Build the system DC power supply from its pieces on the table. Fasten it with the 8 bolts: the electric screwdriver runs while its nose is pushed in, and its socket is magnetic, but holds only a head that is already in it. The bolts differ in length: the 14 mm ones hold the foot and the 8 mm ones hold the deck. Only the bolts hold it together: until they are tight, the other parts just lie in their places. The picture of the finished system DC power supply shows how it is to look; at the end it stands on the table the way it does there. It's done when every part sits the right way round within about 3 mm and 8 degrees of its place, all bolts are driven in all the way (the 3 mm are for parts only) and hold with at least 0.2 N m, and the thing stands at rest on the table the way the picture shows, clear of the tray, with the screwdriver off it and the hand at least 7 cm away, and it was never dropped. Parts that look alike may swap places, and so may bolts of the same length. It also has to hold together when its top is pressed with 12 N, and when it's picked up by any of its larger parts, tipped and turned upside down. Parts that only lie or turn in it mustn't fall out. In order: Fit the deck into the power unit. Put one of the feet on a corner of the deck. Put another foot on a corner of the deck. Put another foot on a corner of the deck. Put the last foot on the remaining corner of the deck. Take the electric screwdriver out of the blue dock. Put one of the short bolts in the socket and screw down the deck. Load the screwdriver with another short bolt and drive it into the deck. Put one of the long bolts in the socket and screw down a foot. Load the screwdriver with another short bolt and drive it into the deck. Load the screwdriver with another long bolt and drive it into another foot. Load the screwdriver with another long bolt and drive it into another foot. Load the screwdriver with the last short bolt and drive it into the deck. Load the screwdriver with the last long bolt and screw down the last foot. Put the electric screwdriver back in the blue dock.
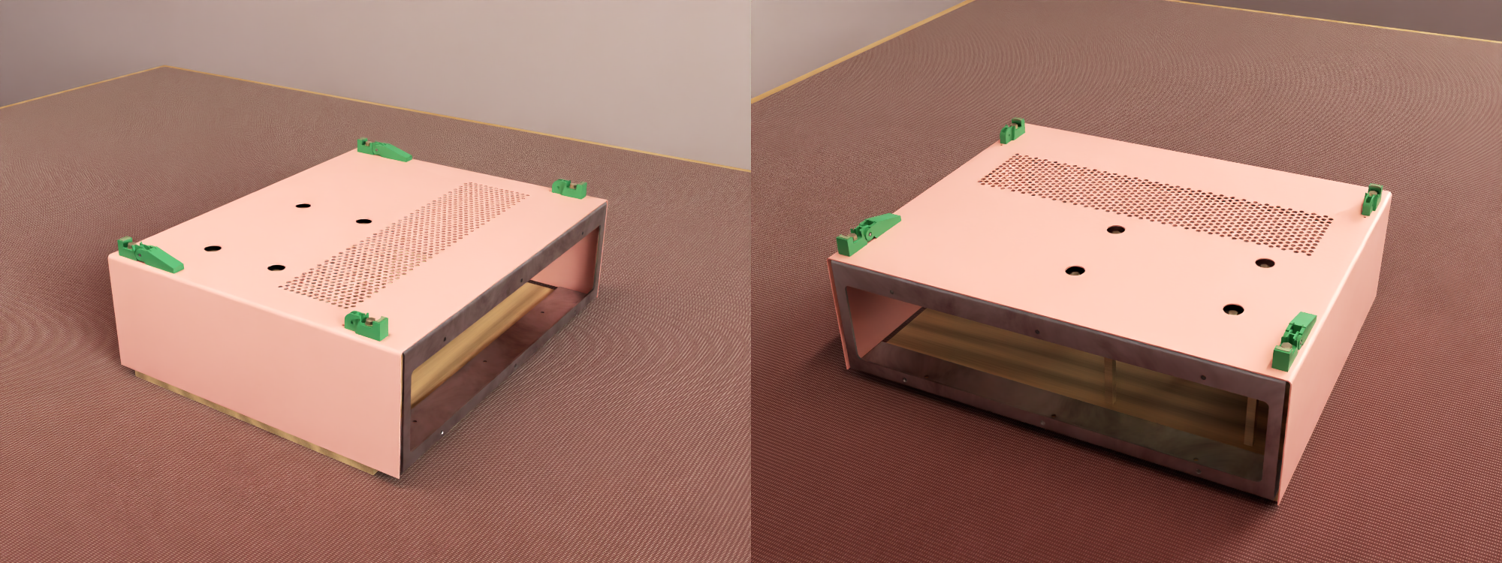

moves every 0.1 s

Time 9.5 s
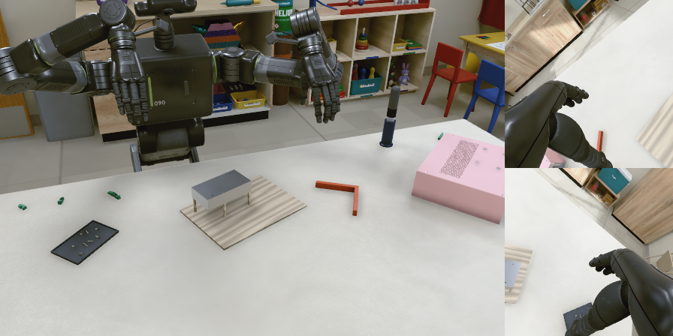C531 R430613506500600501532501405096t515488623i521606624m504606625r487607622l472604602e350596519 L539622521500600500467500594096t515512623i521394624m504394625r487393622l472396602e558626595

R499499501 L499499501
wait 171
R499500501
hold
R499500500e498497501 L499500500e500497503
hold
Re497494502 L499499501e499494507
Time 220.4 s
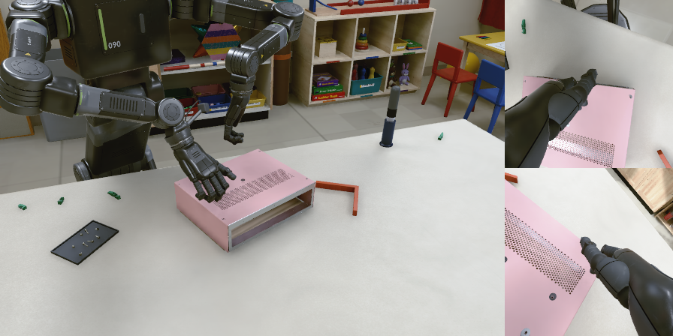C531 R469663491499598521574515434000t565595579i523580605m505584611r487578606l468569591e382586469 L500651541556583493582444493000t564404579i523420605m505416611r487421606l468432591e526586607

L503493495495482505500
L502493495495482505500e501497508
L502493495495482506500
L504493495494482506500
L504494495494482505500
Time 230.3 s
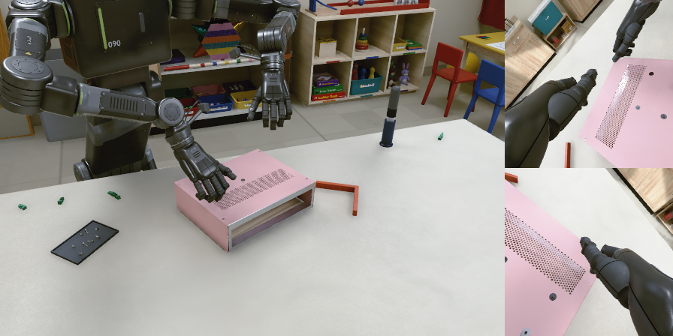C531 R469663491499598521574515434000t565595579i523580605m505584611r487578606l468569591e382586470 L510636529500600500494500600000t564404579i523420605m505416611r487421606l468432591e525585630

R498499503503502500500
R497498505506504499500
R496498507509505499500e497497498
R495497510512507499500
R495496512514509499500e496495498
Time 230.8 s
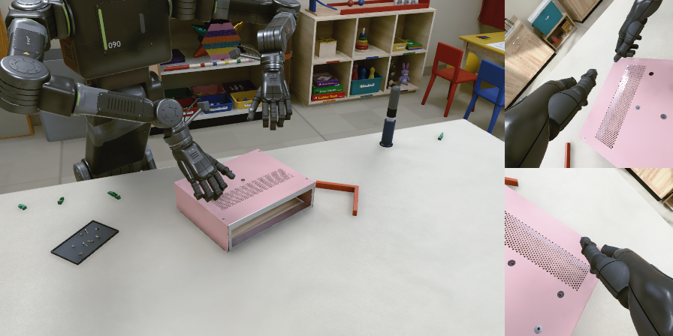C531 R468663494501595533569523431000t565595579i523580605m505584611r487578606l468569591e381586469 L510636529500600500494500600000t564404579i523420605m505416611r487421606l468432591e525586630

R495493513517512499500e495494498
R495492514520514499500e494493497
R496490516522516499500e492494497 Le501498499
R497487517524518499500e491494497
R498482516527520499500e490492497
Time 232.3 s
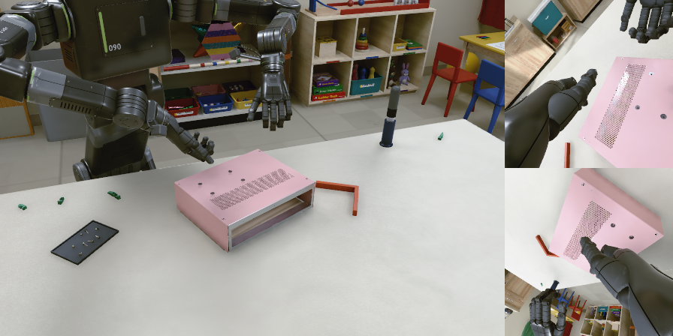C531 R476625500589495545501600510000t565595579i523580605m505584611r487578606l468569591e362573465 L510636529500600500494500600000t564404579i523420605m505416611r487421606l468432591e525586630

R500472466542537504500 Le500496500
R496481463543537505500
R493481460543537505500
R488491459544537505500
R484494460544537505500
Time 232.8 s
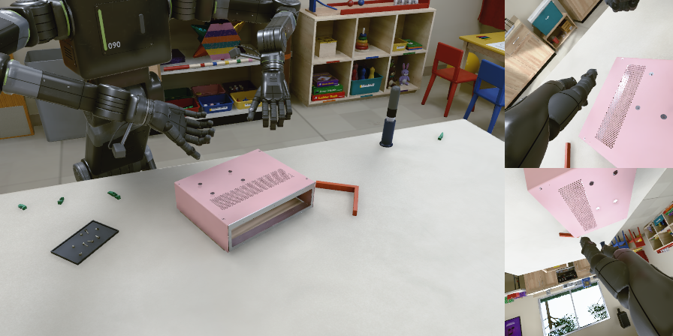C531 R474615476596497474522567571000t565595579i523580605m505584611r487578606l468569591e353569465 L510636529500600500494500600000t564404579i523420605m505416611r487421606l468432591e525585630

R480499463543536505500
R476503465542536505500e483494502
R472508469541536505500 Le500500500
R470511475539534505500
R468515481539533505500
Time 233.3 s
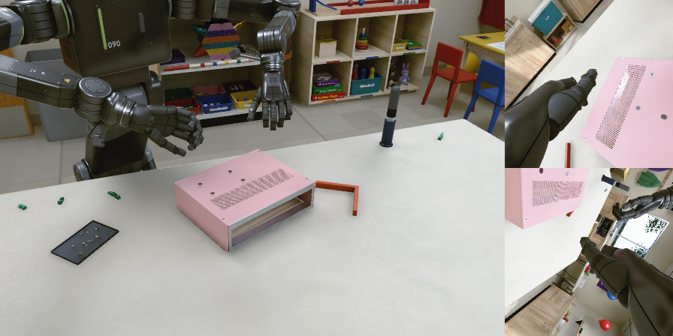C531 R460621458562543435567513573000t565595579i523580605m505584611r487578606l468569591e344566466 L510637529500600500494500600000t564404579i523420605m505416611r487421606l468432591e525585630

R469510487537532504500
R468514492535531505500
R469514496532529505500
R471513500531527505500
R473511504529525504500
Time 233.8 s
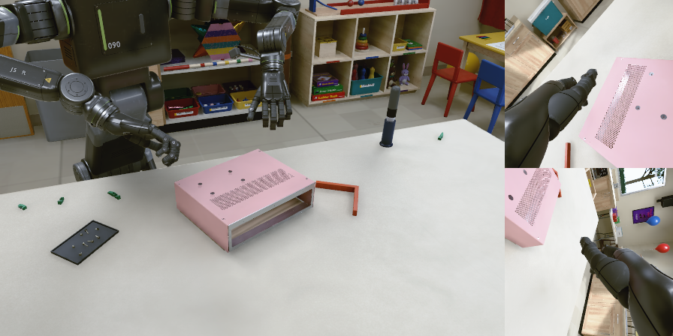C531 R443630455524584451596488527000t565595579i523580605m505584611r487578606l468569591e337564468 L510636529500600500494500600000t564404579i523420605m505416611r487421606l468432591e525585630

R475509507526523504500
R476508509523521505500
R479507511521518505500
R482505511519516504500
R485504510516514503500
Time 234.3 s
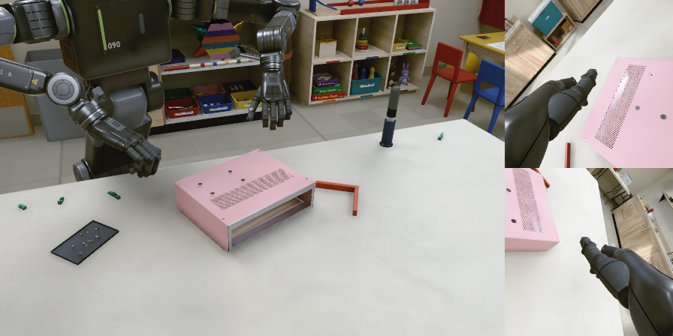C531 R431635461505599484599493487000t565595579i523580605m505584611r487578606l468569591e332563469 L510636529500600500494500600000t564404579i523420605m505416611r487421606l468432591e525585630

R488502509513512503500
R490502508510509503500
R492501506507506502500
R495500504505504501500
hold
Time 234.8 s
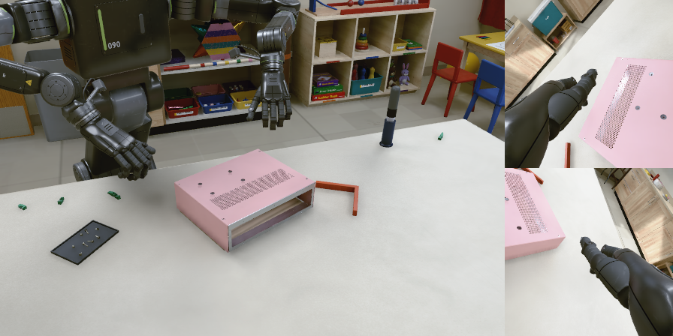C531 R426636465500600500596500472000t565595579i523580605m505584611r487578606l468569591e329564470 L510636529500600500494500600000t564404579i523420605m505416611r487421606l468432591e525585630

R499499501
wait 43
Lt501501501
Lt509514510i499496508m500506498r500502499
Lt510544529i497487517m500519492r500512496l501506498
Lt489574541i494479517m500532479r502530484l504517493
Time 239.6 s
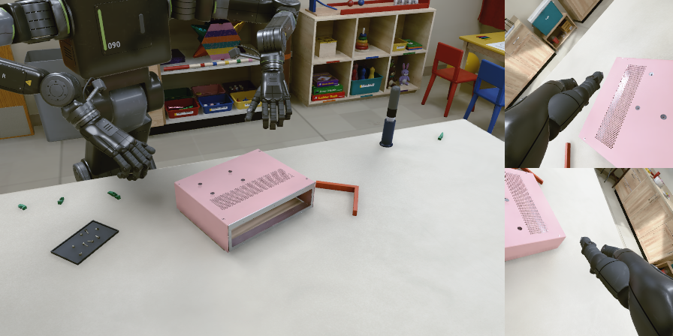C531 R426636465500600501596500471000t565595579i523580605m505584611r487578606l468569591e329564470 L510636529500600500494500600000t573418590i522414614m505423609r487425605l468433591e525585630

Lt449590535i494481510m501532469r503534467l508526481
Lt444569518m501521473r504524469l508522475
Lt463536503i498497500r502510477l507512477
Lt487516497i499499500m501503493r500503491l505503487
Lt493506498r500501495l502501494
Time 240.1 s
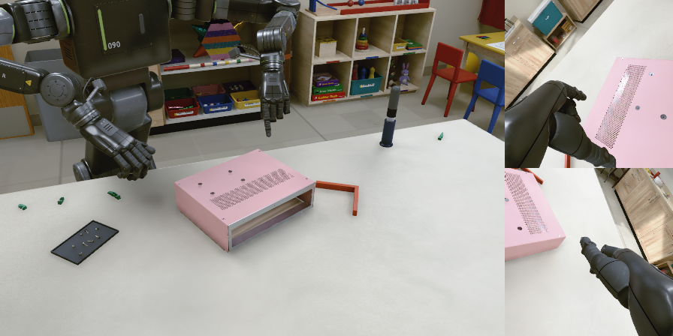C531 R426636465500600501596500471000t565595579i523580605m505584611r487578606l468569591e329564470 L510636529500600500494500600069t521509624i516394624m506456576r490459568l477460562e525585630

hold
Rt502498502i500501503m500499500
Rt511478515i498506512m500491497r500495499l500499500
Rt505447534i495515519m500473486r501480491l501493497 Lt499500500
Rt478419542i494518516m501465472r502467476l506478487
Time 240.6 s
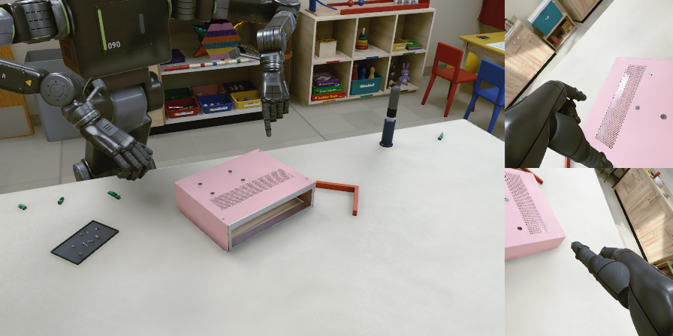C531 R426636465500600501596500471000t574576594i521588617m505573607r487572604l469567590e329564470 L510636529500600500494500600072t515512623i515395624m507456574r490460566l479461560e525585630

Rt443413529i494514507m501472471r503469466l509473477
Rt450440513r502482471l512480474
Rt466469499i498505499l508492482
Rt488489497m500498495r500498493
Rt493496498m500498496l501500496
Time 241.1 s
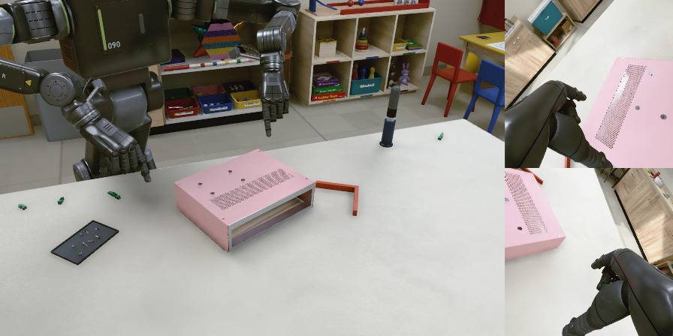C531 R426636465500600501596500471071t519490624i515605624m506545578r490541567l479539561e329564470 L510636529500600500494500600072t515512623i515395624m507456574r490460566l479461560e525585630

hold
Rt498499500l500500499
hold
hold
hold
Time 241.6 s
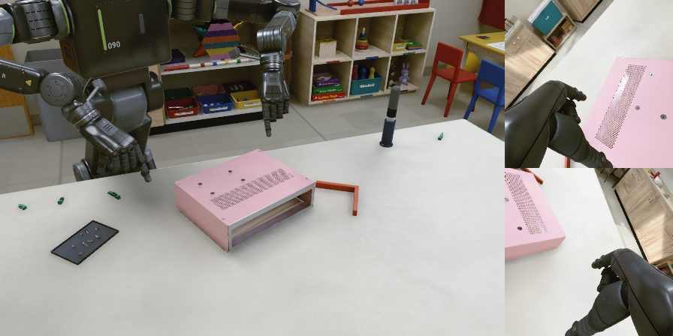C531 R426636465500600501596500471072t515488623i515606624m506543575r490540566l478539560e329564470 L510636529500600500494500600072t515512623i515395624m507456574r490460566l479461560e525585630

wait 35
Rt500507502i500498501
Rt500513502i500492502
Rt500515501i500489502
Rt500511498i500488501
Rt500508493i500489494
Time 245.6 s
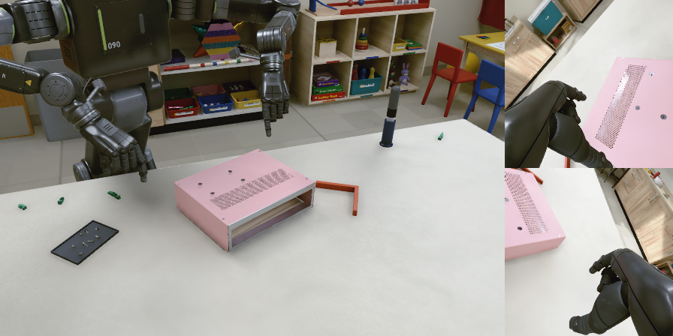C531 R426636465500600501596500471049t515504624i515592626m506543575r490540566l478539560e329564470 L510636529500600500494500600072t515512623i515395624m507456574r490460566l479461560e525585630

Rt500509487i500490491
Rt501510484i500489484
Rt501510488i501489487
Rt501512493i501490491
Rt501510498i502490497
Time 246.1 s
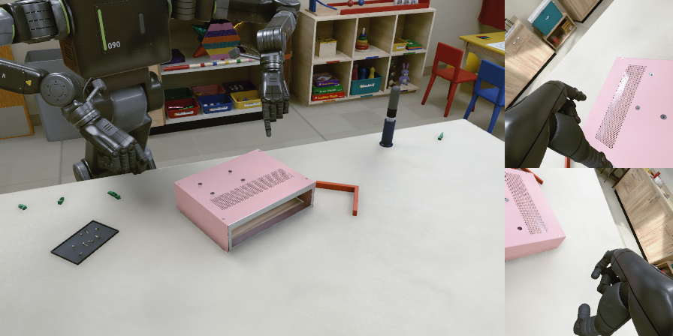C531 R426636465500600501596500471024t516520607i516574608m506543575r490540566l478539560e329564470 L510636529500600500494500600072t515512623i515395624m507456574r490460566l479461560e525585630

Rt501511499i501490499
Ri501495500
Ri501495500
Rt500497499i501496498m500500499r500500499l501500499
Rt500504497i502488495m500500497r500500497l501500497
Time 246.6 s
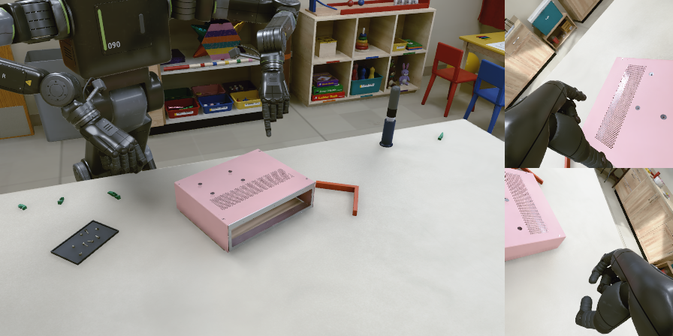C531 R426636465500600501596500471011t517527606i518564607m506543574r490540565l479539559e329564470 L510636529500600500494500600072t515512623i515395624m507456574r490460566l479461560e525585630

Rt501513494i503483491
Ri502486494m500500497r500500497l501500497
Rt500497503i498508505m500500502r500500502l500500502
Rt499492504i497513507r500500502l500500502
Rt500492504
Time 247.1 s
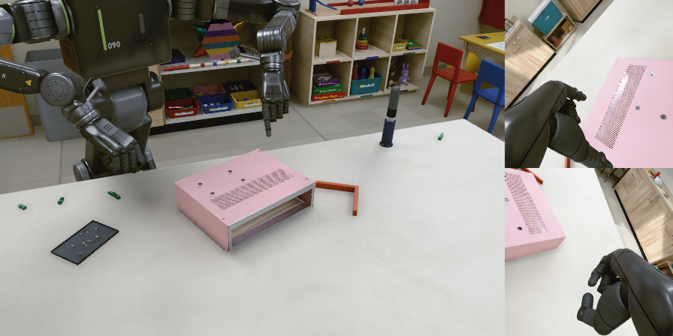C531 R426636465500600501596500471006t517532605i518562607m506543574r490540565l479539559e329564470 L510636529500600500494500600072t515512623i515395624m507456574r490460566l479461560e525585630

Rr500500502l500500501
hold
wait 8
R499501502501500500500
R495508507503497501500
R491518513506494502500
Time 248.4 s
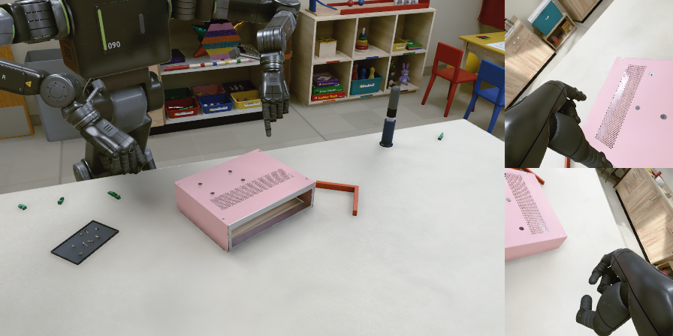C531 R426637466499600503596501473009t518530606i518564607m506543574r490540566l478539559e329564470 L510636529500600500494500600072t515512623i515395624m507456574r490460566l479461560e525585630

R485529519510491503500
R482537523513489503500
R479541525514489504500e501513499
R479541527514488504500
R480540527514488504500
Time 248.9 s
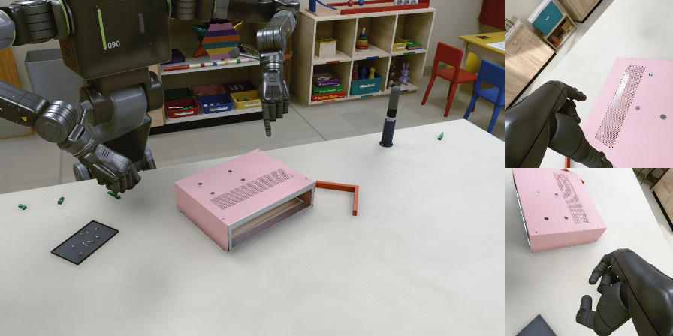C531 R416656478490597523599512492009t518530606i518564607m506543574r490540566l478539559e329571470 L510636529500600500494500600072t515512623i515395624m507456574r490460566l479461560e525585630

R481538525513488503500
R484531521510491503500
R488521515507493502500
R494511508504496501500
hold
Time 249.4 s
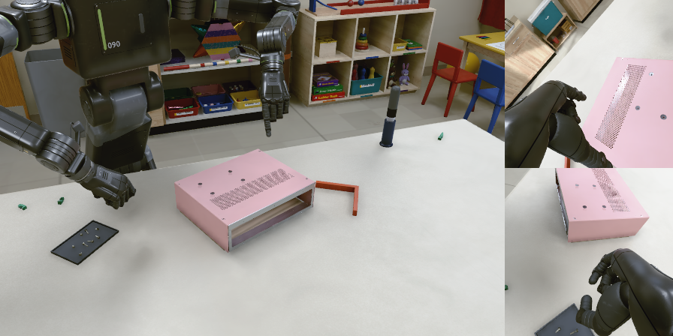C531 R409670487482591536598516509009t518530606i518564607m506543574r490540566l478539559e331580469 L510636529500600500494500600072t515512623i515395624m507456574r490460566l479461560e525585630

hold
hold
hold
hold
hold
R499499501
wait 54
R500497499
R504489495497503499500
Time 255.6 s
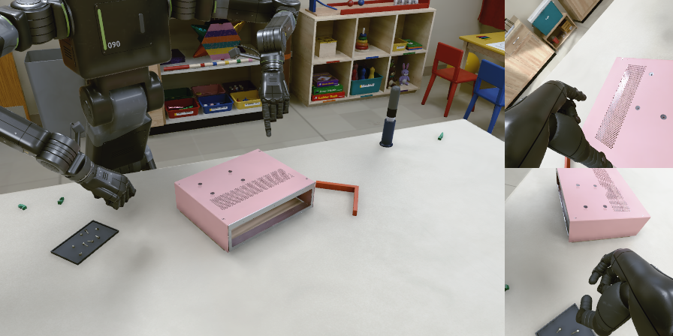C531 R409669487481591536598516509009t518530606i518564607m506543574r490540566l478539559e331580469 L510636529500600500494500600072t515512623i515395624m507456574r490460566l479461560e525585630

R509480488493506498500e497484500
R513469482490509497500
R517461477488511496500
R519459475487512496500e493484502
R520458474486512496500
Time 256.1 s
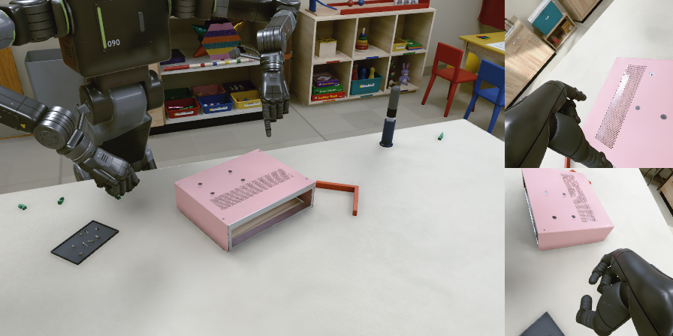C531 R417654477491597522599511491009t518530606i518564607m506543574r490540566l478539559e328571470 L510636529500600500494500600072t515512623i515395624m507456574r490460566l479461560e525584630

R519458474486512496500
R518460476487511496500
R515468481489510497500
R511477488492507498500
R505486494495504499500
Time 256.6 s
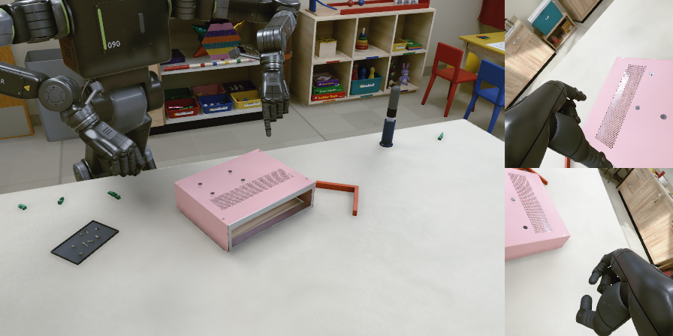C531 R426637465500600502596501472009t518530606i518564607m506543574r490540566l478539559e329566470 L510636529500600500494500600072t515512623i515395624m507456574r490460566l479461560e525584630

hold
hold
hold
hold
hold
B501504498
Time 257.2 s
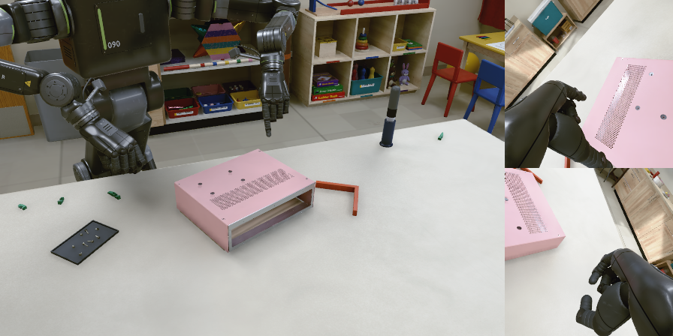C531 R426636465500600501596500471009t518530606i518564607m506543574r490540566l478539559e329565470 L510636529500600500494500600072t515512623i515395624m507456574r490460566l479461560e525584630

B502510496
R501499501 B503518493
B504526490
B506533487
B508539484
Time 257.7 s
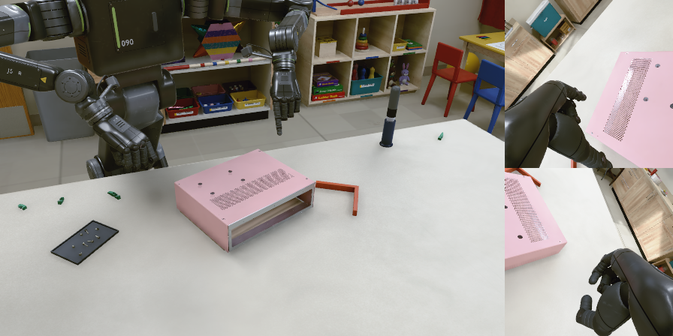C531 R433636470500600501595500468009t518530606i518564607m506543574r490540566l478539559e335565477 L519636531500600500497500600072t515512623i515395624m507456574r490460566l479461560e536584632

B509544482
B510550479
B511555477
B511559476
B512562475
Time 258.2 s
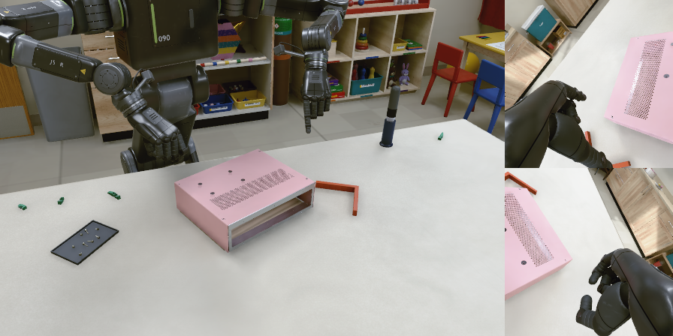C531 R450636480500600501592500460009t518530606i518564607m506543574r490540566l478539559e352565495 L541636534500600500506500600072t515512623i515395624m507456574r490460566l479461560e565584633

B513563474
B514565473
B513566473
B513566473
B513565474
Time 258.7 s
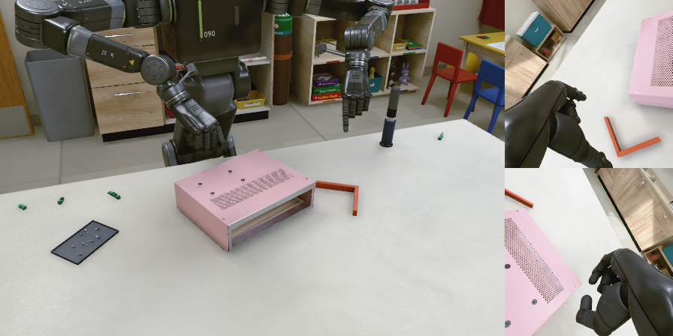C531 R472636491500600501587500451009t518530606i518564607m506543574r490540566l478539559e376565516 L568636536500600500516500599072t515512623i515395624m507456574r490460566l479461560e601584632

R500499501 B513562475
B512558476
B511555477
B510551479
B509546481
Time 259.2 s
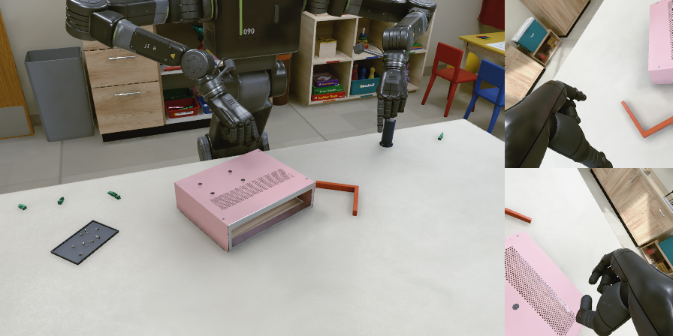C531 R492636499500600501583501444009t518530606i518564607m506543574r490540566l478539559e398565532 L591636535500600500524500597072t515512623i515395624m507456574r490460566l479461560e633584627

B508541483
B506534486
B505527490
B504520492
B502512495
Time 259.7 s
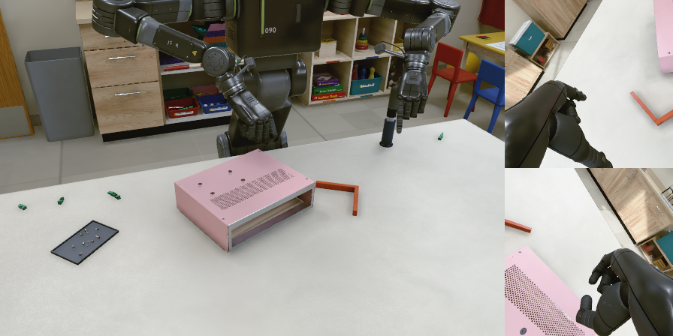C531 R502636502500600501580501440009t518530606i518564607m506543574r490540566l478539559e411565540 L603636534500600500528500596072t515512623i515395624m507456574r490460566l479461560e650584624

hold
hold
hold
hold
hold
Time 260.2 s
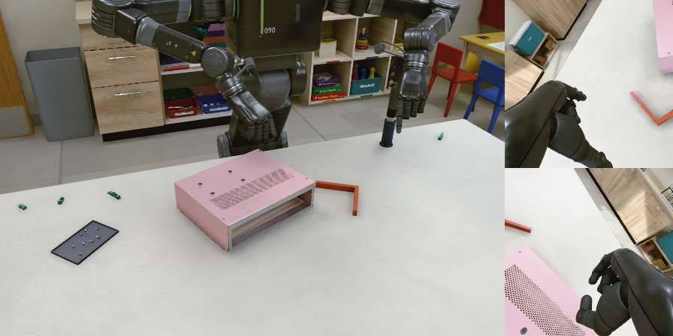C531 R501636502500600501580500440009t518530606i518564607m506543574r490540566l478539559e412565540 L602636534500600500528500596072t515512623i515395624m507456574r490460566l479461560e651584624

hold
hold
hold
hold
hold
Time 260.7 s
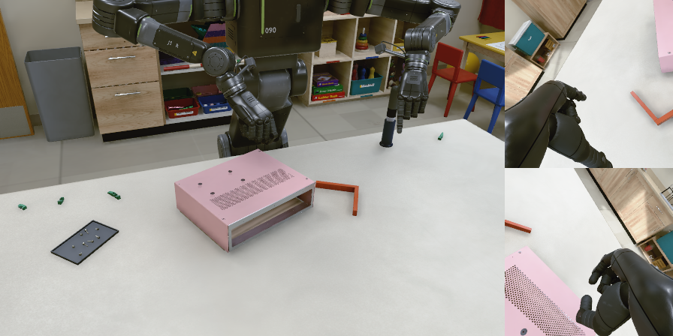C531 R502636502500600501580500440009t518530606i518564607m506543574r490540566l478539559e412565540 L603636534500600500528500596072t515512623i515395624m507456574r490460566l479461560e651584624

hold
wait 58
R505496502500500499500
R514490504499499497500
R526482506499497495500
R536475507499497493500
